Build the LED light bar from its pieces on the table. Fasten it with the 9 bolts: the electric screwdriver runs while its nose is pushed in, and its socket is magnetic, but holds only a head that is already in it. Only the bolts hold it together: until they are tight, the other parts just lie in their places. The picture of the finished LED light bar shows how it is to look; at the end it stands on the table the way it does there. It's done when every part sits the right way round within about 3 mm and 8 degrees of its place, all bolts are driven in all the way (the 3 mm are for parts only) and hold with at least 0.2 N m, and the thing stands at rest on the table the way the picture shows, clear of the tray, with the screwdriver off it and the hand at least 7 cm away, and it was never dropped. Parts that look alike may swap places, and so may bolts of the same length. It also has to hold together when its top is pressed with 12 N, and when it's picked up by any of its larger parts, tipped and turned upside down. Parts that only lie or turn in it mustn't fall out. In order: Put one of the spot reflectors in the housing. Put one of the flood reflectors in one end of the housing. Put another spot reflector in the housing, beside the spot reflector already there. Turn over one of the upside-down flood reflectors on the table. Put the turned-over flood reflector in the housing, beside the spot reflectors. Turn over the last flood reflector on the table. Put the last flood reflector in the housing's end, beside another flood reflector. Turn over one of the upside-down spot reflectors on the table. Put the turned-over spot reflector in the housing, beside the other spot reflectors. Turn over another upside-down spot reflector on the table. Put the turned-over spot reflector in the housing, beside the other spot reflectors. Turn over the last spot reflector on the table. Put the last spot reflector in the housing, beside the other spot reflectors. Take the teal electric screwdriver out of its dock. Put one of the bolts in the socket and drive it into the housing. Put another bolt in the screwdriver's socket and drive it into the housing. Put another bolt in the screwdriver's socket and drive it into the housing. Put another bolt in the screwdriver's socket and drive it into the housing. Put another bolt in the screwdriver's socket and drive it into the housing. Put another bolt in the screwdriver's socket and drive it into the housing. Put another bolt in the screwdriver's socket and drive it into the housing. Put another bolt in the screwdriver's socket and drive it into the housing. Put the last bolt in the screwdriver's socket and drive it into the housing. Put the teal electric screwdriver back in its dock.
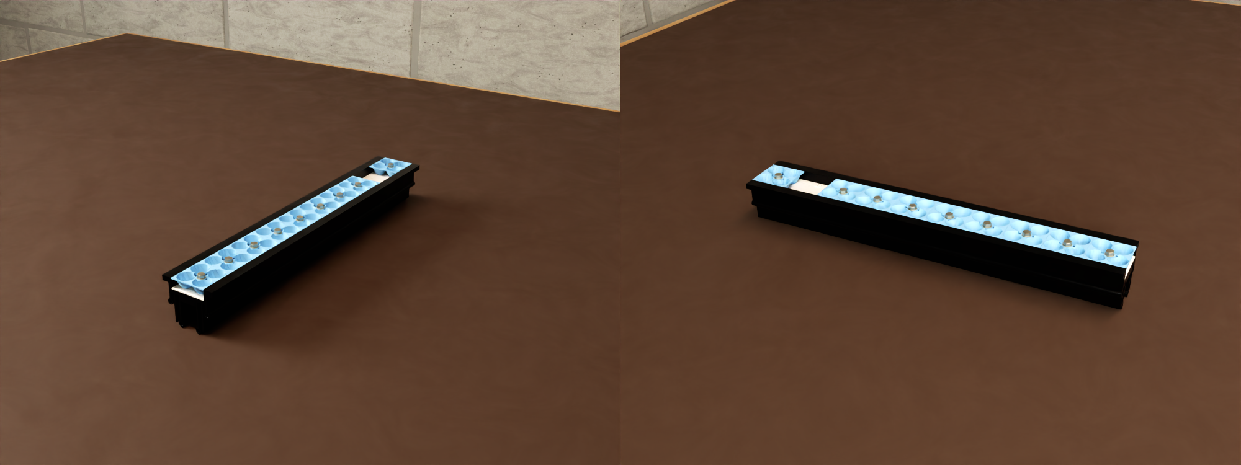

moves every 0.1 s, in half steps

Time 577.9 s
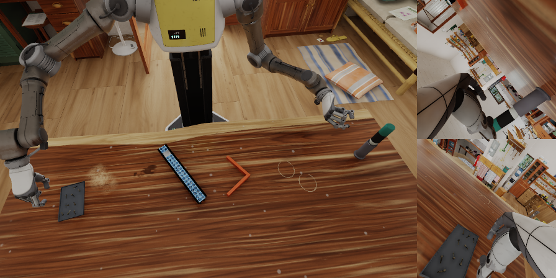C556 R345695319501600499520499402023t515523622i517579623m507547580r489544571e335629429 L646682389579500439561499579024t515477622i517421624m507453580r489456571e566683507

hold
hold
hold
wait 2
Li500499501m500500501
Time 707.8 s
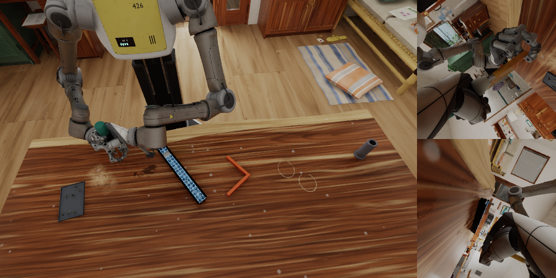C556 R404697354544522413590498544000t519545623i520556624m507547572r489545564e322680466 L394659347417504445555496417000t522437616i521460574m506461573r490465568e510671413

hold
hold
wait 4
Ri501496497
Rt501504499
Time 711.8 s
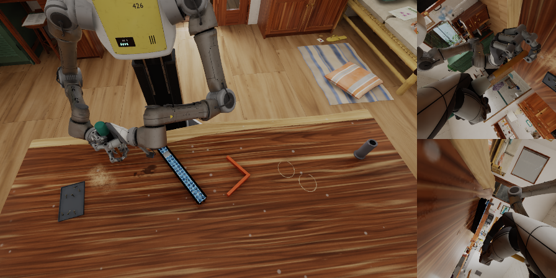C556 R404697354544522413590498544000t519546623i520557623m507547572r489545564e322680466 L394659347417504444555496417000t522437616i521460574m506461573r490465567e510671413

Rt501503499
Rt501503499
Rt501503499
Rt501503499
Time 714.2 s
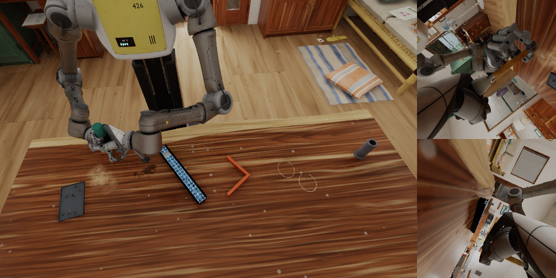C556 R404696354544522413590498544000t519546623i520557623m507547572r489545564e322680466 L390660348412502452548493412000t522437616i521460574m506461574r490465568e507670409

hold
hold
Lr500491491
hold
hold
Lm499489490
Lr499491491
hold
Lm500489490
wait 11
Li501493486
hold
hold
hold
hold
hold
Lm500489491
Lr499491491
hold
hold
hold
Li500493486
hold
hold
Ri501495498
hold
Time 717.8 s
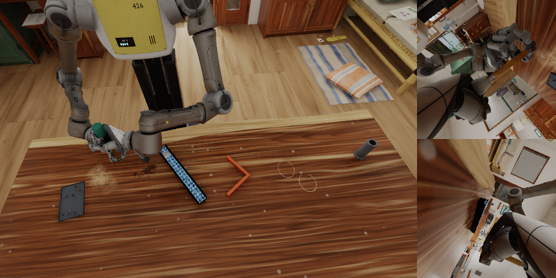C556 R404696354544522413590498544000t519546623i520557624m507547572r489545564e322680466 L390660348412502452548493412000t522437616i521460574m506461574r490465568e507670409

hold
hold
hold
Ri501496497
hold
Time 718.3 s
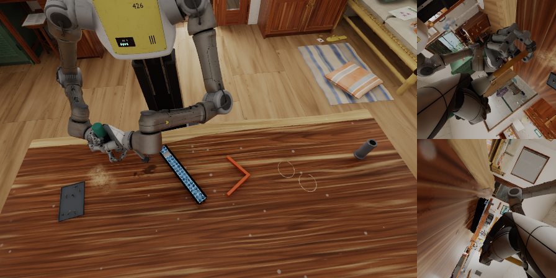C556 R404696354544522413590498544000t519546623i520556624m507547572r489545564e322680466 L390660348412502452548493412000t522437616i521460574m506461574r490465568e507670409

hold
hold
hold
hold
hold
Lm500489490
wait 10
L496498501503500495500
L492498501504500492500
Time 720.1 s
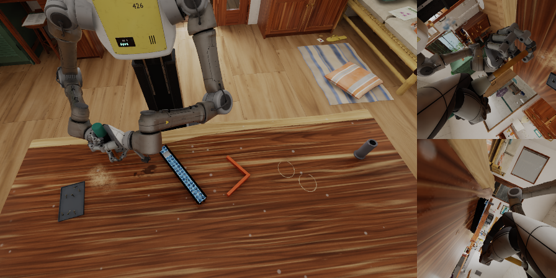C556 R404696355544522413590498544000t519546623i520557623m507547572r489545564e322680466 L390660348412503452547493412000t522437616i521460574m506461573r490465568e507670409

L489500499503498491500e503484482
L492500501503498489500
L496498501501498491500
hold
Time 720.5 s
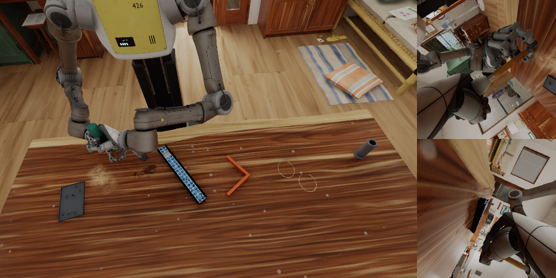C556 R404696354544522413590498544000t519546623i520557623m507547572r489545564e322680466 L388661347413509451548491413000t522437616i521460574m506461573r490465568e507667406

hold
Li501493487
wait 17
Li500493487
hold
hold
hold
hold
hold
hold
hold
hold
hold
hold
hold
hold
hold
hold
Lm500489491
hold
hold
hold
hold
hold
hold
hold
hold
hold
Lm500489490
hold
Li501493486
hold
R501494502
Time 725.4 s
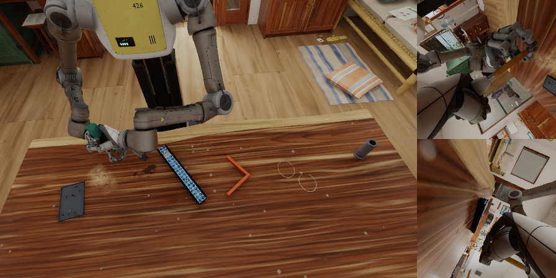C556 R404696354544522413590498544000t519546623i520557623m507547572r489545564e322680466 L388661347413509451548491413000t522437616i522460574m506461573r490465568e507667406

R499490504t501503499
R497488505t501503499
R499490503t501503499
R501492502t501503499
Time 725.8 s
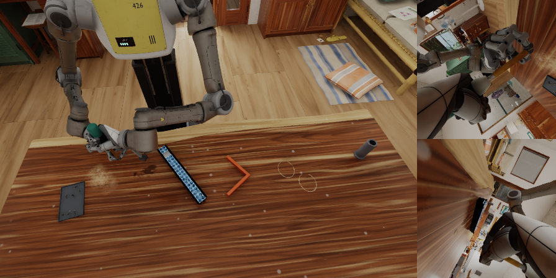C556 R404695355544522413590498544000t519546623i520557623m507547572r489545564e322679466 L388661347413509451548491413000t522437616i522460574m506461573r490465568e507667406

R503494501t501503499 Li500493486
R503496501500498500500t501503499
R502496499500494500500t501503499
Rt501503499
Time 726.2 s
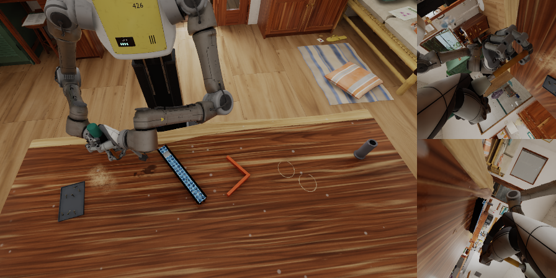C556 R404694355545522414589498546000t519546623i520557623m507547572r489545564e321679465 L388661347413509451548491413000t522437616i521460574m506461573r490465568e507667406

R503496501
R503496503500502500500
R506496505500508500500
R503496503500510500500t501504498i500496498
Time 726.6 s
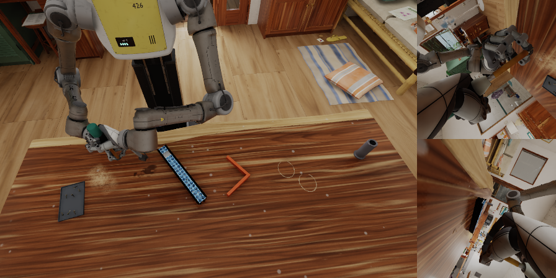C556 R404694355545523414589498546000t519545623i520556623m507547572r489545564e322679466 L388661347413510451548491413000t522437616i521460574m506461573r490465568e507667406

hold
R501496502500500500500
R499496503498496501500t502504498
R499496503498496501500
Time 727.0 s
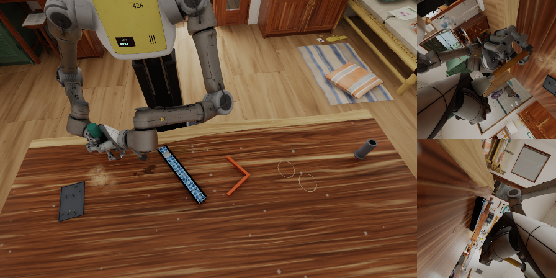C556 R404693355543522412590498543000t519545623i520556623m507547572r489545564e322679466 L388661347413510451548491413000t522437616i521460574m506461573r490465568e507667406

hold
R503500501500498500500
R503506501
R503512501
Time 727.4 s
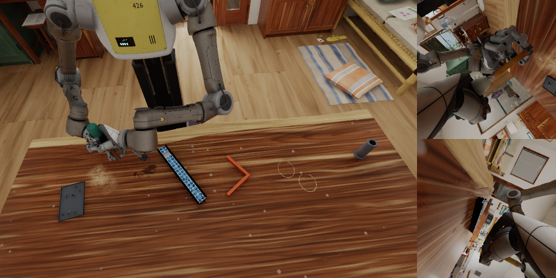C556 R404694355544522413589498545000t519545623i520556623m507547572r489545564e321679465 L388661347413510451548491413000t522437616i521460574m506461573r490465568e507667406

R503516503
R503512503 Lr499491490
R503506503
hold
